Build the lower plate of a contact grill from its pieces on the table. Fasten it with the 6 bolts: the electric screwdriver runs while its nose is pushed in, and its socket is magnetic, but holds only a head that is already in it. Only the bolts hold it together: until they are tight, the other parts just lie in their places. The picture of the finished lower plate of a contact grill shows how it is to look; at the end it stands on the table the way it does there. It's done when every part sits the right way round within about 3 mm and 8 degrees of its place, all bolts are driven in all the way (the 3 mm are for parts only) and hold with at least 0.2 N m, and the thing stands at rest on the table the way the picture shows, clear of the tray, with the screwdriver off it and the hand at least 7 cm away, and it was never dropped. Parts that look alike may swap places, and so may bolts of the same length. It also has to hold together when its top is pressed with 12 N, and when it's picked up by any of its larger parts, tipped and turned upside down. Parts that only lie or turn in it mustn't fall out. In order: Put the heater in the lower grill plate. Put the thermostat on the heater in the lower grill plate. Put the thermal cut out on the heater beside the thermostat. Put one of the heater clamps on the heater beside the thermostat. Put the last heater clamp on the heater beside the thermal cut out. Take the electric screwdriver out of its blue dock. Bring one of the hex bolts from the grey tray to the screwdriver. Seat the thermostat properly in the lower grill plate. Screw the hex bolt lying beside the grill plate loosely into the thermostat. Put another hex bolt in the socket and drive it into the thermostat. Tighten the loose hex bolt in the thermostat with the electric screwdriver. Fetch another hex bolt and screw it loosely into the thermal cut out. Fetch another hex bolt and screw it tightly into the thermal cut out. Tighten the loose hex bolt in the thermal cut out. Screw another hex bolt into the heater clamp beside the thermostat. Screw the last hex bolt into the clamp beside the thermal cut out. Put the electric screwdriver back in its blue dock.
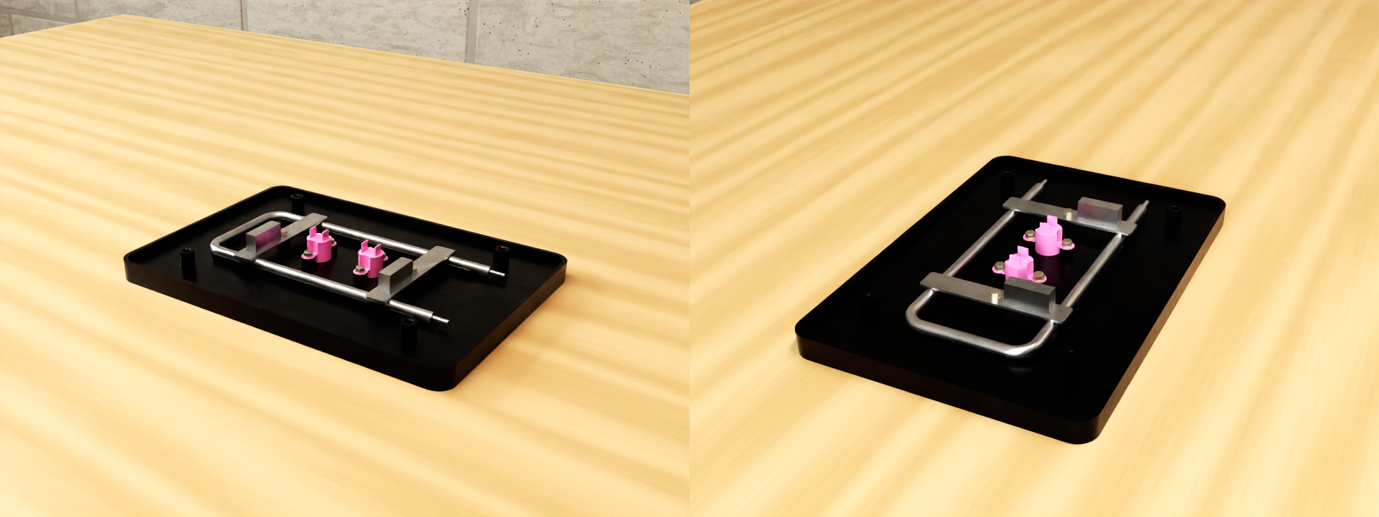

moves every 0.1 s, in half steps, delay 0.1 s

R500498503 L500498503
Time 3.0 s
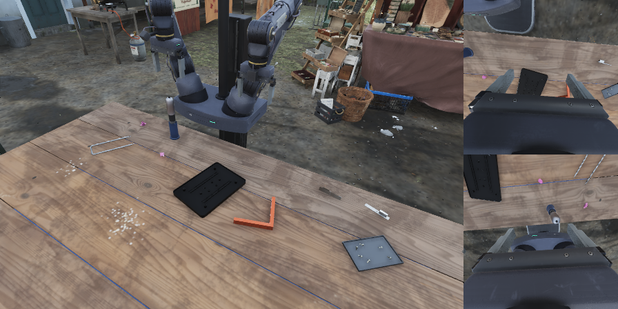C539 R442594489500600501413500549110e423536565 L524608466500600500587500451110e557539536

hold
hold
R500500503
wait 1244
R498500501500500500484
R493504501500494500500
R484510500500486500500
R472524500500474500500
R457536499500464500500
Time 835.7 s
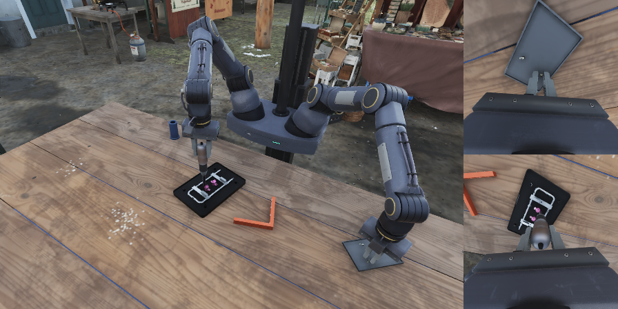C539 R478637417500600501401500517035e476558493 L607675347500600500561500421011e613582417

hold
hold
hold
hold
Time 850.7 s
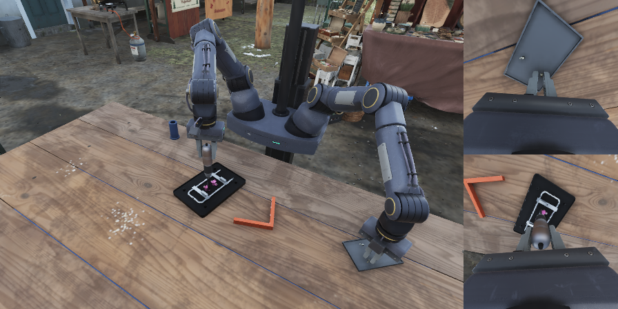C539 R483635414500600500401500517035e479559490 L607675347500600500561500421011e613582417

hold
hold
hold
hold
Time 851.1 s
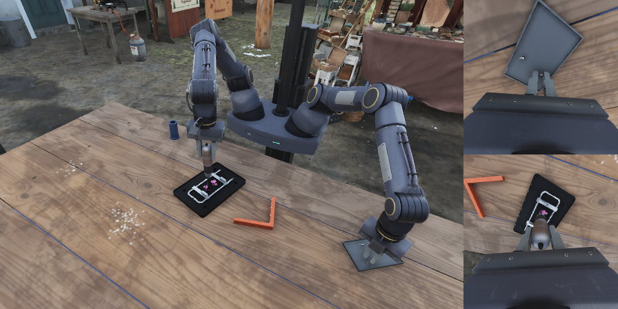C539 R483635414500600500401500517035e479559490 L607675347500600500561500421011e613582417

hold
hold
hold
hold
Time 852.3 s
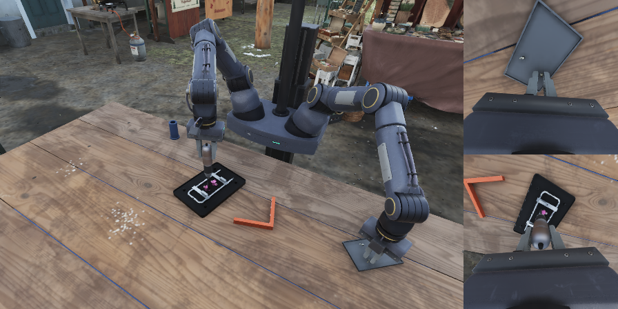C539 R483635414500600500401500517035e479559490 L607675347500600500561500421011e613582417

hold
hold
hold
hold
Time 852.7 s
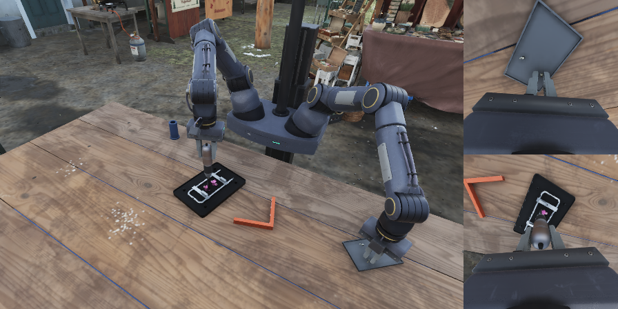C539 R483635414500600500401500517035e479559490 L607675347500600500561500421011e613582417

hold
hold
hold
hold
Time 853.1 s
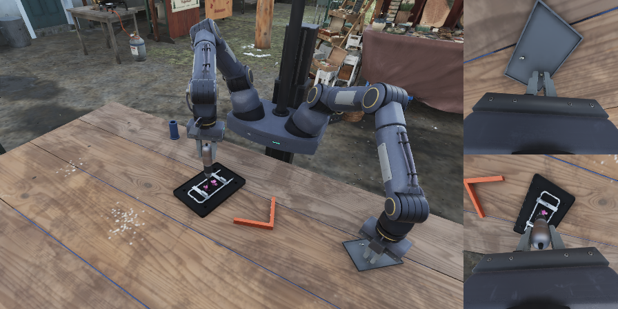C539 R483635414500600500401500517035e479559490 L607675347500600500561500421011e613582417

hold
R497498503
R496494501
R496492501
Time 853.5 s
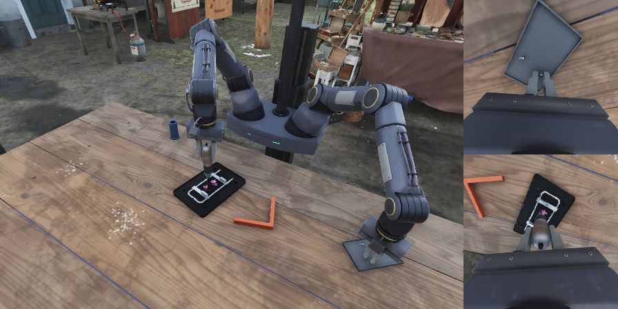C539 R482635413500600501401500517035e479559490 L606675347500600500561500421011e613582417

hold
R500498503
R500502503
R500504503
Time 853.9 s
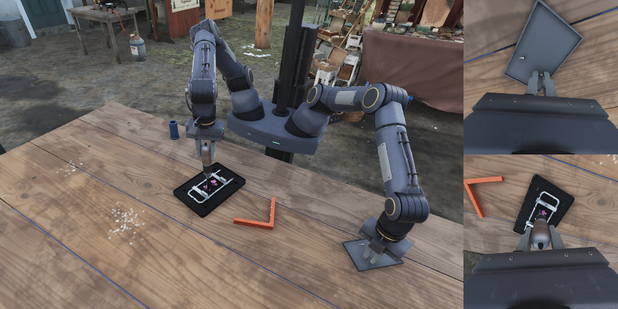C539 R482635413500600501401500517035e479559490 L607675347500600500561500421011e613582417

Re492508496
R500504503
hold
hold
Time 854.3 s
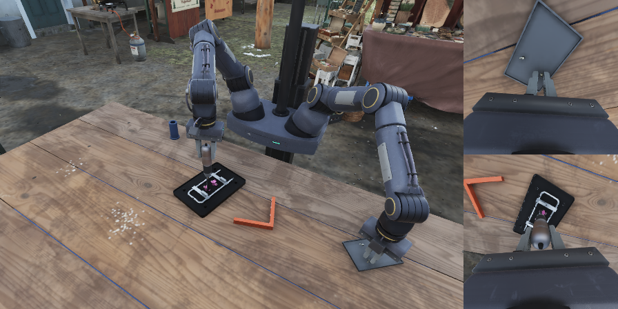C539 R482635413500600501401500517035e478559490 L607675347500600500561500421011e613582417

R500502503
hold
hold
hold
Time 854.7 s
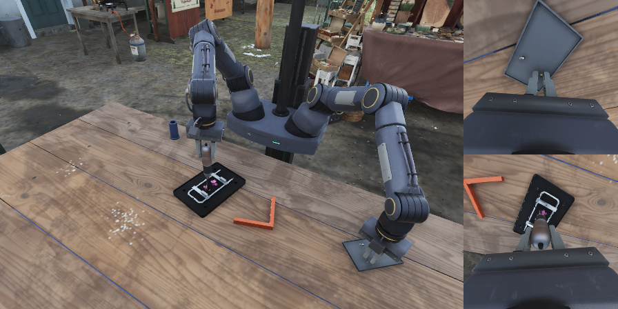C539 R482635413500600501401500517035e478559490 L607675347500600500561500421011e613582417

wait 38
R500500503
R503494503
hold
R503494503
hold
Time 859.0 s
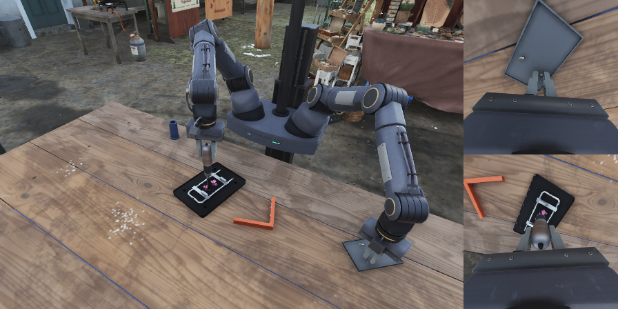C539 R483635413500600501401500517035e478559490 L606675347500600500561500421011e613582417

R500498503
R500502503
hold
R500500503
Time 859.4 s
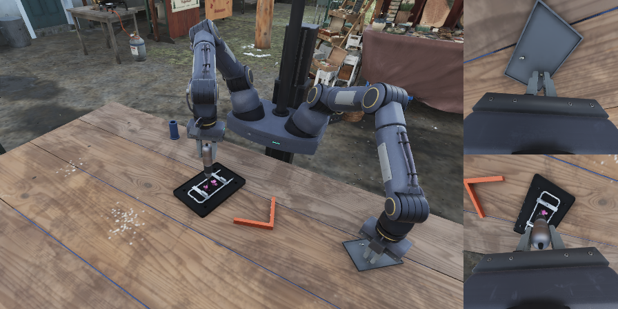C539 R483635413500600501401500517035e478559490 L607675347500600500561500421011e613582417

hold
hold
hold
hold
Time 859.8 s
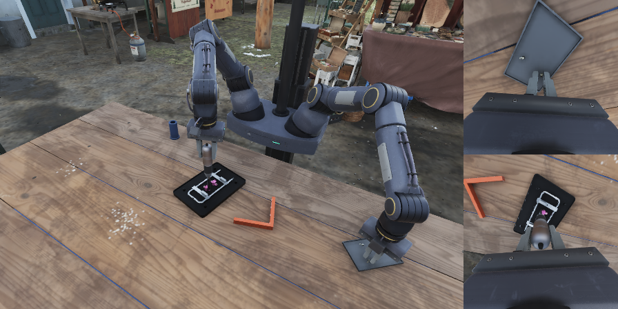C539 R483635413500600501401500517035e478559490 L607675347500600500561500421011e613582417

hold
hold
hold
hold
